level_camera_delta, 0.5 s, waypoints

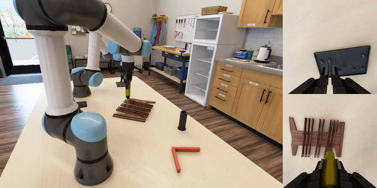R -74 320 947, -1 100 -1, -22 -1 -98, 29. L -191 475 1586, -17 98 -2, 11 0 -99, 6. Camera 521, 1 37 93, 100 -3 0

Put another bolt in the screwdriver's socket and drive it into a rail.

R500506500500500499490 L500500500500500500502
